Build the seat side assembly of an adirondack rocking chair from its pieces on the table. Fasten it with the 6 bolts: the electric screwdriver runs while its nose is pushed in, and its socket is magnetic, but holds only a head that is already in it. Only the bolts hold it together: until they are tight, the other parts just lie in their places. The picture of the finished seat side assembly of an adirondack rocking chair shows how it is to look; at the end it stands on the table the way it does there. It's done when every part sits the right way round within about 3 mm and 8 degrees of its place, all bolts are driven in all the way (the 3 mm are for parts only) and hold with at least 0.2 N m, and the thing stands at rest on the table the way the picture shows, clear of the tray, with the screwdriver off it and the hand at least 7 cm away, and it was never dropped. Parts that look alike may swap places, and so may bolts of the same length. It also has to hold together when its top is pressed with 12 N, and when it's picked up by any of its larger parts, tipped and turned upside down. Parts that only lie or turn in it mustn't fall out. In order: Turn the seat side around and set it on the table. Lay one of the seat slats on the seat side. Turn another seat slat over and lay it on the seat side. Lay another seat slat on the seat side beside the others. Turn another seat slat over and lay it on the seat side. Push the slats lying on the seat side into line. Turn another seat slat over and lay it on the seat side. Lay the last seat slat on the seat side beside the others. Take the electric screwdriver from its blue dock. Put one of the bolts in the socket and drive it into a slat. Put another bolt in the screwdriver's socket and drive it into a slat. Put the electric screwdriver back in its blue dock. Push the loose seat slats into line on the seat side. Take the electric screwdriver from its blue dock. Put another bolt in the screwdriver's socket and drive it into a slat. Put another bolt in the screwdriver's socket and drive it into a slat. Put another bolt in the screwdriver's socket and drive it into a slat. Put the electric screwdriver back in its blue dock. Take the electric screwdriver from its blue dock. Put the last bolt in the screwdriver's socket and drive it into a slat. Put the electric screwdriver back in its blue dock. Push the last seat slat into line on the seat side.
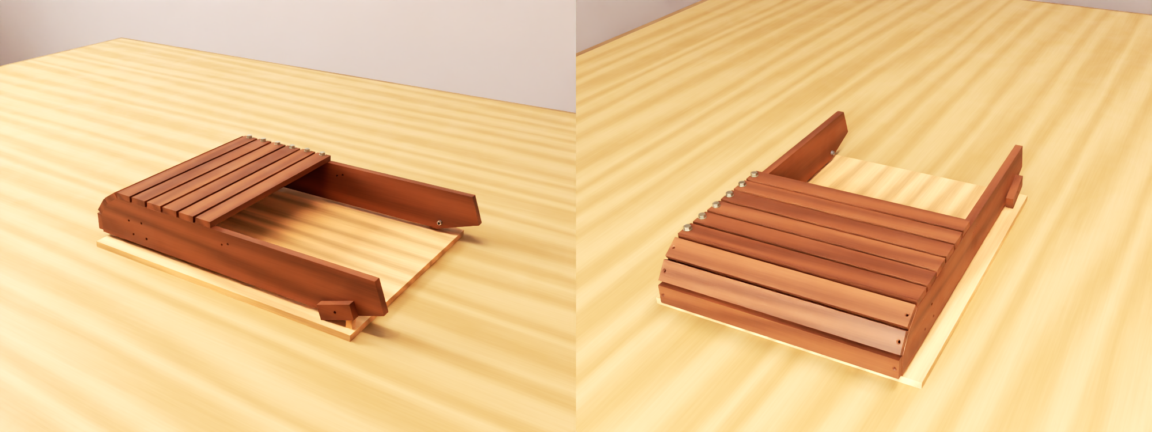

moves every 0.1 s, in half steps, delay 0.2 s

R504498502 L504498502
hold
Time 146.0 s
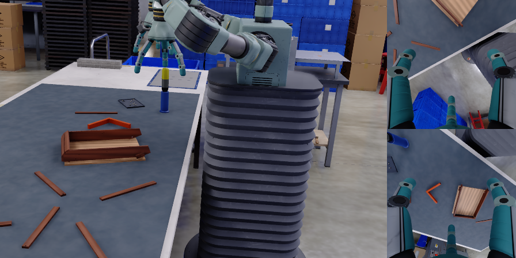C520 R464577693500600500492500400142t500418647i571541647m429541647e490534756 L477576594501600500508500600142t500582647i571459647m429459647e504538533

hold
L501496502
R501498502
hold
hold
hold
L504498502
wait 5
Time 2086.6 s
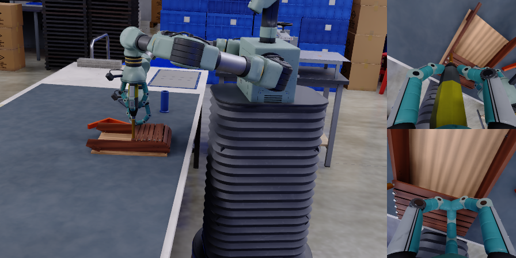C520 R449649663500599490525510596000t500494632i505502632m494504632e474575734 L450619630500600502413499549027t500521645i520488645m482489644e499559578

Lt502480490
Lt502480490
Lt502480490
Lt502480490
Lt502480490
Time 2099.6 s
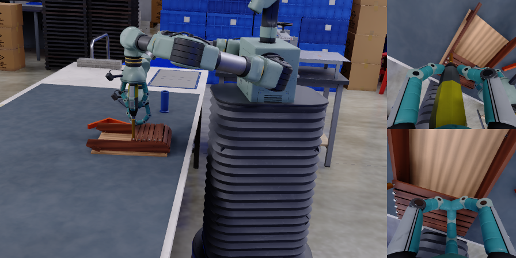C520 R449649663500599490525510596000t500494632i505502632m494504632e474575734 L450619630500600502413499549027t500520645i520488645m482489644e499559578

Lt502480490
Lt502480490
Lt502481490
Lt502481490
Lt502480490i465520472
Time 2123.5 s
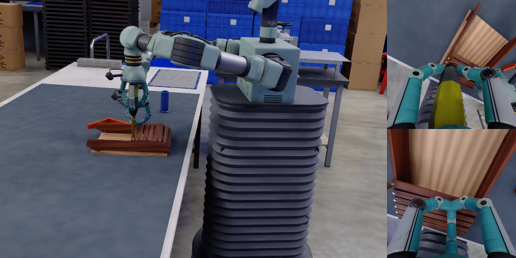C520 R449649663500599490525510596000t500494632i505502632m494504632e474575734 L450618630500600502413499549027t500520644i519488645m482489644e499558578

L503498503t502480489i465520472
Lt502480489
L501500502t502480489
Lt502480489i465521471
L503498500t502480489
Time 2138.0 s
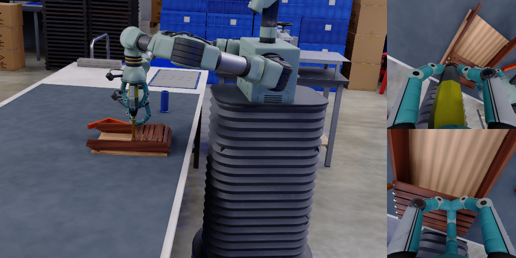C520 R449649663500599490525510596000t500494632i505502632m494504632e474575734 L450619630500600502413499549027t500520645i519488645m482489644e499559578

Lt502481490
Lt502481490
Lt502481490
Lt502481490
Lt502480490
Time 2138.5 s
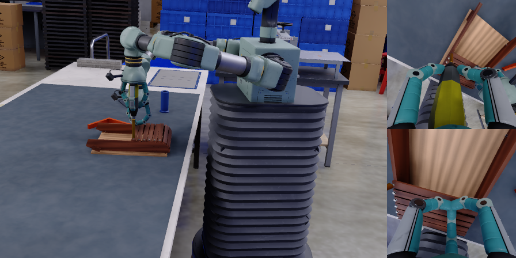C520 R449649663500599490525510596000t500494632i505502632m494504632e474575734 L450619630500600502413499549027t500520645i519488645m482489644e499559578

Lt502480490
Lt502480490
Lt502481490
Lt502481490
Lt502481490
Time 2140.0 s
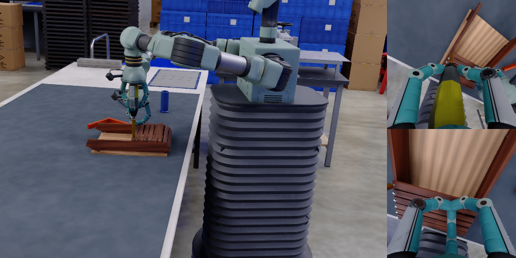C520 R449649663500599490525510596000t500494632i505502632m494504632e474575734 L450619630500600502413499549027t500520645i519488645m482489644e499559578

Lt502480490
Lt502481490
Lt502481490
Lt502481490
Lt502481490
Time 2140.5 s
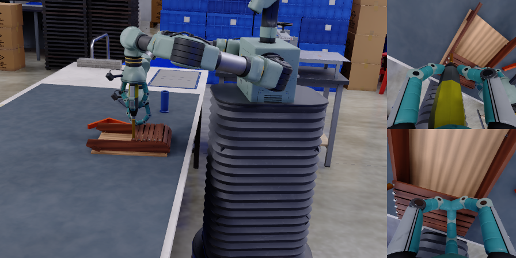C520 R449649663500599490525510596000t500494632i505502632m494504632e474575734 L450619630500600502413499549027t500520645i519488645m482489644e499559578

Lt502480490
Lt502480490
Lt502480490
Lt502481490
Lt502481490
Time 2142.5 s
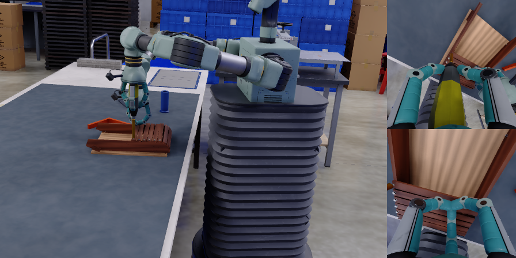C520 R449649663500599490525510596000t500494632i505502632m494504632e474575734 L450619630500600502413499549027t500520645i519488645m482489644e499559578

Lt502480490
Lt502480490
Lt502481490
Lt502481490i466520473
Lt502481490
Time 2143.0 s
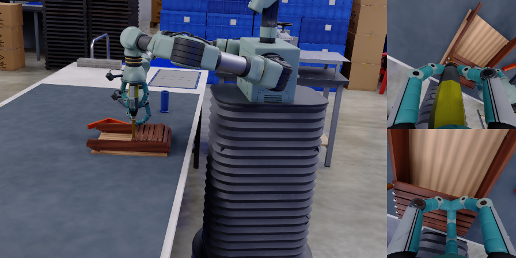C520 R449649663500599490525510596000t500494632i505502632m494504632e474575734 L450619630500600502413499549027t500520645i519488645m482489644e499559578

Lt502480490i465520472
Lt502480490
Lt502480490
L504492502t502481490
L503490500t502481490i466520473
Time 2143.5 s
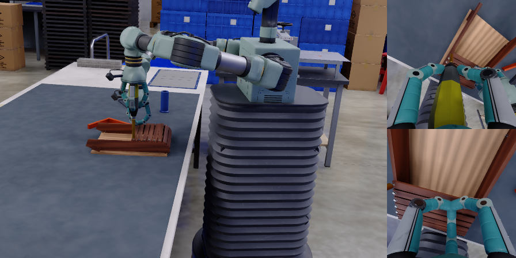C520 R449649663500599490525510596000t500494632i505502632m494504632e474575734 L450619630500600502413499549027t500520645i519488645m482489644e499559578

L503488500t502481490
Lt502481490i465520472
Lt502480490
L503496500t502480490
L503498500t502480490
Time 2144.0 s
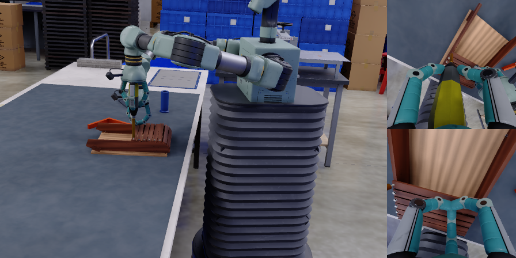C520 R449649663500599490525510596000t500494632i506502632m494504632e474575734 L450618630500600502413499549027t500520645i519488645m482489644e499558578

L503500500t502481490
L503502500t502481490
Lt502481490
Lt502481490
Lt502481490
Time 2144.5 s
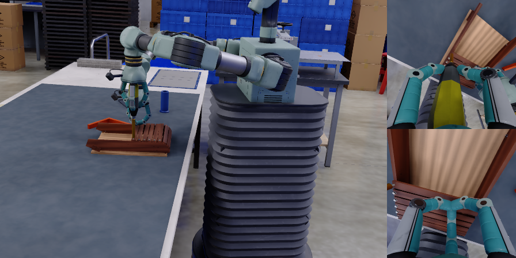C520 R449649663500599490525510596000t500494632i505502632m494504632e474575734 L450619630500600502413499549027t500520645i519488645m482489644e499559577

L503496503t502480490
Lt502480490
Lt502481490
Lt502481490i466520473
Lt502481490
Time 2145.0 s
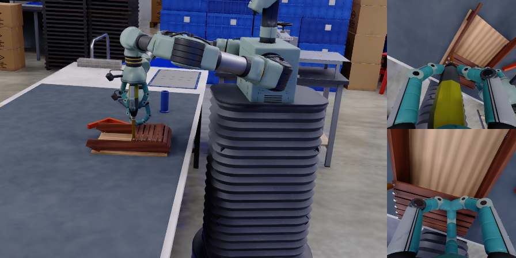C520 R449649663500599490525510596000t500494632i505502632m494504632e474575734 L450619630500600502413499549027t500520645i519488645m482489644e499559578

Lt502481490i465520472
Lt502480490
Lt502480490
Lt502480490
Lt502481490i466520473
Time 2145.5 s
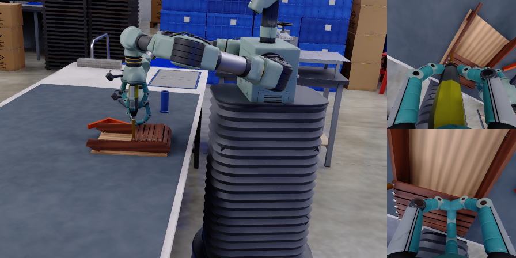C520 R449649663500599490525510596000t500494632i505502632m494504632e474575734 L450619630500600502413499549027t500520645i519488645m482489644e499559578

Lt502481490
Lt502481490
Lt502481490i465520472
Lt502480490
Lt502480490
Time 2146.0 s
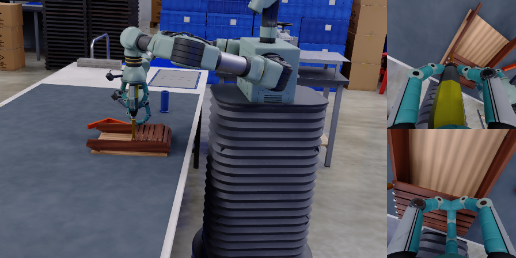C520 R449649663500599490525510596000t500494632i505502632m494504632e474575734 L450619630500600502413499549027t500520645i519488645m482489644e499559578

Lt502480490
Lt502481490i466520473
Lt502481490
Lt502481490m526510484
Lt502481490i465520472
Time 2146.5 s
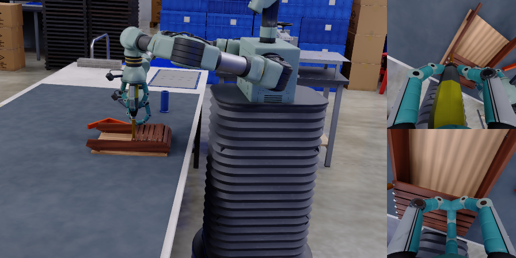C520 R449649663500599490525510596000t500494632i505502632m494504632e474575734 L450619630500600502413499549027t500520645i519488645m482489644e499559578

Lt502480490
Lt502480490
Lt502480490m527510484
Lt502480490
Lt502481490i466520473
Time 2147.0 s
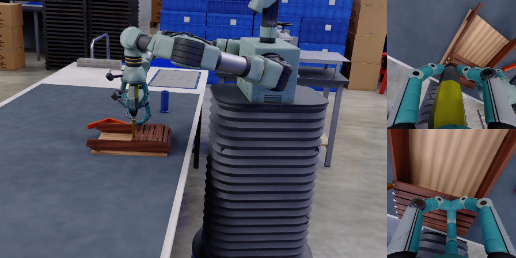C520 R449649663500599490525510596000t500494632i505502632m494504632e474575734 L450619630500600502413499549027t500520645i519488645m482489644e499559578

Lt502481490
Lt502481490
Lt502481490i465520472
Lt502480490
Lt502480490
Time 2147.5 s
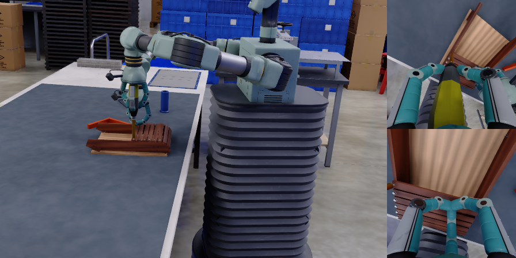C520 R449649663500599490525510596000t500494632i505502632m494504632e474575734 L450619630500600502413499549027t500520645i519488645m482489644e499559578

Lt502480489
Lt502481490i466520473
Lt502481490
Lt502481490
Lt502480490i465520472
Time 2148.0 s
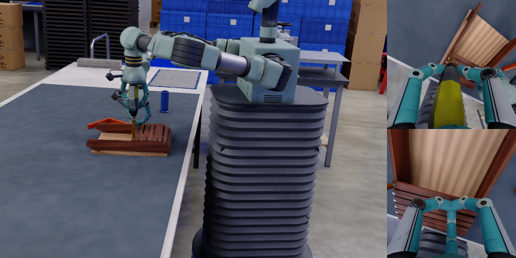C520 R449649663500599490525510596000t500494632i505502632m494504632e474575734 L450619630500600502413499549027t500520645i519488645m482489644e499559578

Lt502480490
Lt502480489
Lt502481490i466520473
Lt502481490
Lt502481490
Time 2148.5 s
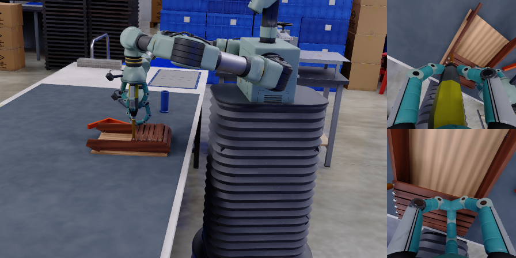C520 R449649663500599490525510596000t500494632i505502632m494504632e474575734 L450619630500600502413499549027t500520645i519488645m482489644e499559578

Lt502480490i465520472
Lt502480490
Lt502480490
Lt502481490i466520473
Lt502481490
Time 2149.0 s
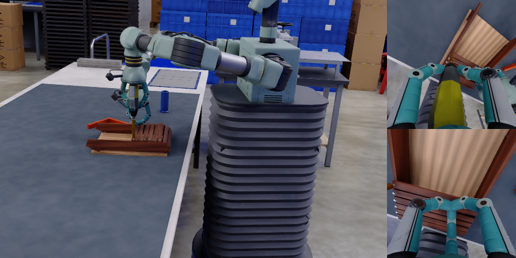C520 R449649663500599490525510596000t500494632i505502632m494504632e474575734 L450619630500600502413499549027t500520645i519488645m482489644e499559578

Lt502481490m526510484
Lt502480490i465520472
Lt502480490
Lt502480490
Lt502480490
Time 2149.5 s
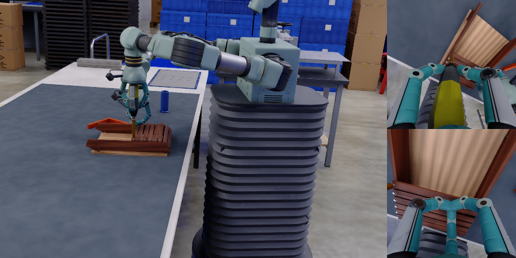C520 R449649663500599490525510596000t500494632i505502632m494504632e474575734 L450619630500600502413499549027t500520645i519488645m482489644e499559578

Lt502481490i466520473
Lt502481490
Lt502481490
Lt502480490i465521472
Lt502480489
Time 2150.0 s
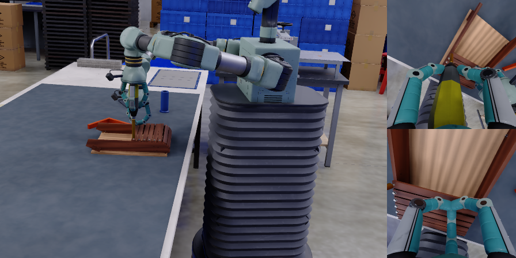C520 R449649663500599490525510596000t500494632i505502632m494504632e474575734 L450619630500600502413499549027t500520645i519488645m482489644e499559578

L503496500t502480490i465520472
Lt502480490i466520473
L504494499t502480489
L504492499t502481489
Lt502481490i465521472
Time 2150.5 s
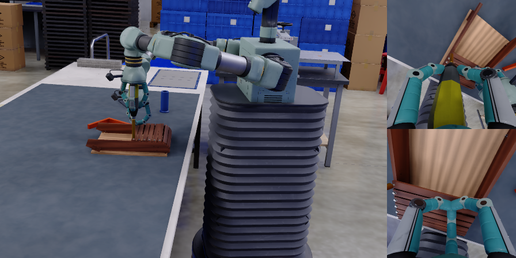C520 R449649663500599490525510596000t500494632i505502632m494504632e474575734 L450619630500600502413499549027t500520645i519488645m482489644e499559577

L503490500t502480490i464521471m527510484
Lt502480489i464521469m527511483
L501494502t502480489i464521470
L501498502t502480489i465521471
L503500503t502480489
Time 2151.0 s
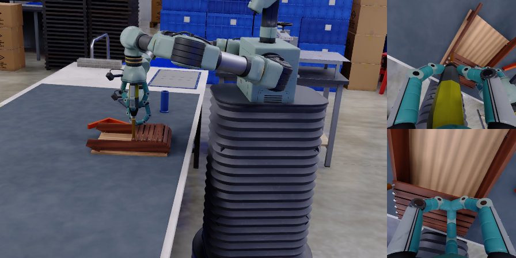C520 R449649663500599490525510596000t500494632i505502632m494504632e474575734 L451619630500600502413499549027t500520644i519488645m482489644e499559577

L503500503t502480489
Lt502480489i464521470
Lt502480489
Lt502480489i464521471
Lt502480489i465521471
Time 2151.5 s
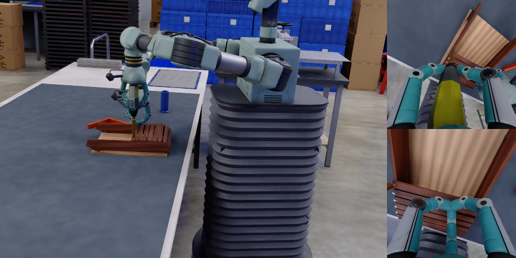C520 R449649663500599490525510596000t500494632i505502632m494504632e474575734 L450619630500600502413499549027t500520644i519488645m482489644e499559577

Lt502480489
Lt502480489
Lt502480489
Lt502480489
Lt502480489
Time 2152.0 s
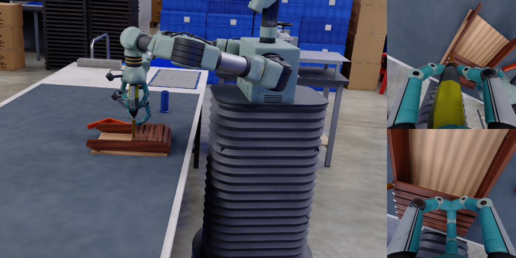C520 R449649663500599490525510596000t500494632i505502632m494504632e474575734 L450619630500600502413499549027t500520644i519488645m482489644e499559577

Lt502480489
Lt502480489
Lt502480489
Lt502480489
Lt502480489
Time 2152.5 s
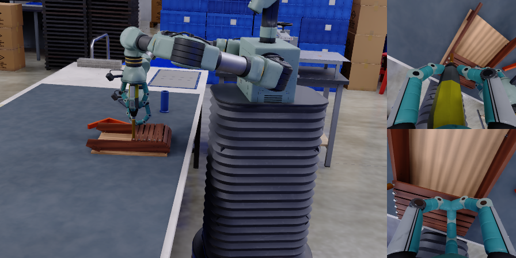C520 R449649663500599490525510596000t500494632i505502632m494504632e474575734 L450619630500600502413499549027t500520644i519488645m482489644e499559577

Lt502480489
Lt502480489
Lt502480489
Lt502480489
Lt502480489
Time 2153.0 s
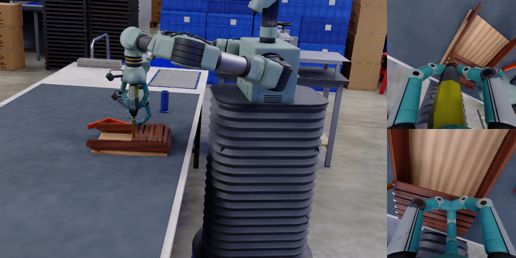C520 R449649663500599490525510596000t500494632i505502632m494504632e474575734 L450619630500600502413499549027t500520644i519488645m482489644e499559577

Lt502480489
Lt502480489
Lt502480489
Lt502480489
Lt502480489
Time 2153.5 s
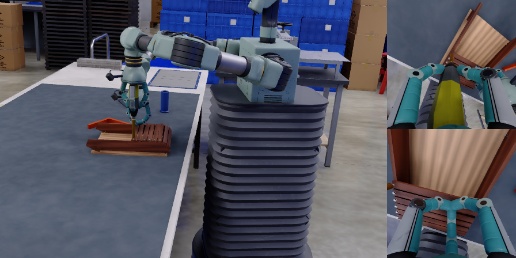C520 R449649663500599490525510596000t500494632i505502632m494504632e474575734 L450619630500600502413499549027t500520644i519488645m482489644e499559577

Lt502480489
Lt502480489
Lt502480489
Lt502480489
Lt502480489
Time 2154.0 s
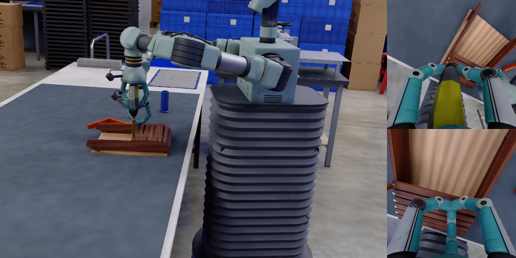C520 R449649663500599490525510596000t500494632i505502632m494504632e474575734 L450619630500600502413499549027t500520644i519488645m482489644e499559577

Lt502480489
Lt502480489
Lt502480489
Lt502480489
Lt502480489
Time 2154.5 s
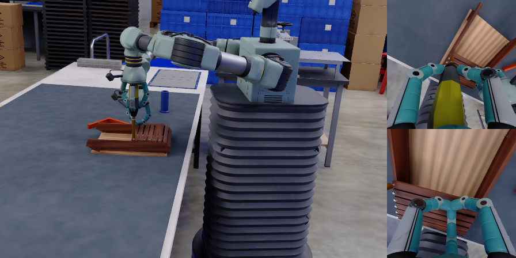C520 R449649663500599490525510596000t500494632i505502632m494504632e474575734 L450619630500600502413499549027t500520644i519488645m482489644e499559577

Lt502480489
Lt502480490
Lt502480490
Lt502480489
Lt502480489
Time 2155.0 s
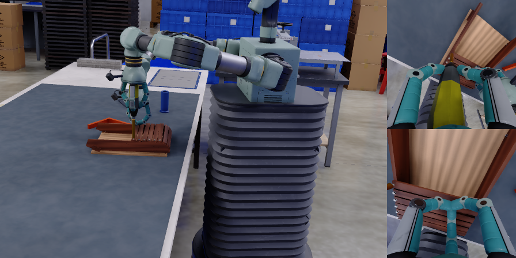C520 R449649663500599490525510596000t500494632i505502632m494504632e474575734 L450619630500600502413499549027t500520644i519488645m482489644e499559577

Lt502480489
Lt502480489
Lt502480489
Lt502480489
Lt502480489
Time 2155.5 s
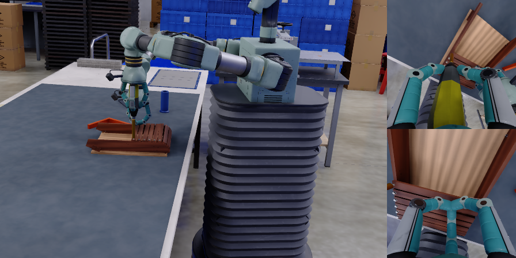C520 R449649663500599490525510596000t500494632i505502632m494504632e474575734 L450619630500600502413499549027t500520644i519488645m482489644e499559577

Lt502480489
Lt502480489
Lt502480489
Lt502480489
Lt502480489
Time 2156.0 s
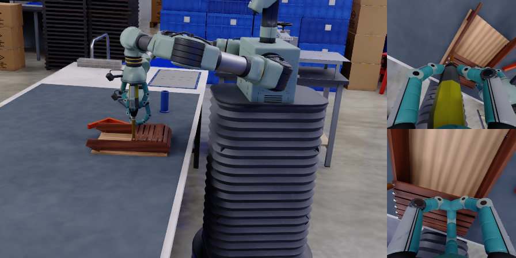C520 R449649663500599490525510596000t500494632i505502632m494504632e474575734 L450619630500600502413499549027t500520644i519488645m482489644e499559577

Lt502480489
Lt502480489
Lt502480489
Lt502480489
Lt502480489
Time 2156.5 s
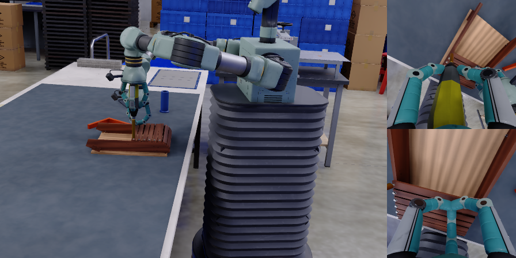C520 R449649663500599490525510596000t500494632i505502632m494504632e474575734 L450619630500600502413499549027t500520644i519488645m482489644e499559577

Lt502480489
Lt502480490
Lt502480489
Lt502480489
Lt502480489
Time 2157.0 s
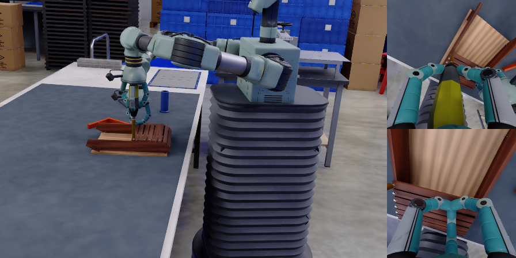C520 R449649663500599490525510596000t500494632i505502632m494504632e474575734 L450619630500600502413499549027t500520644i519488645m482489644e499559577

Lt502480489
Lt502480489
Lt502480489
Lt502480489
Lt502480490
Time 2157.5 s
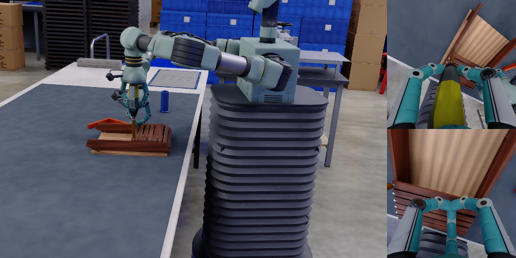C520 R449649663500599490525510596000t500494632i505502632m494504632e474575734 L450619630500600502413499549027t500520644i519488645m482489644e499559577

Lt502480490m528510483
Lt502480489
Lt502480489
Lt502480489i465520472m527510483
Lt502480490
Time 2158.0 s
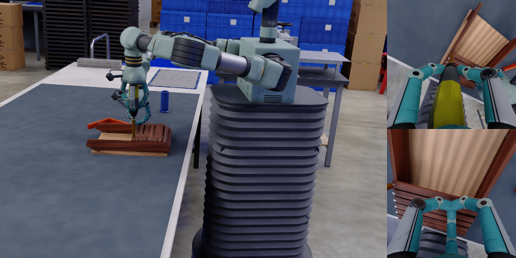C520 R449649663500599490525510596000t500494632i505502632m494504632e474575734 L450619630500600502413499549027t500520644i519488645m482489644e499559577

Lt502480490
Lt502480489i465521471
Lt502480489
Lt502480490i465521472
Lt502480489
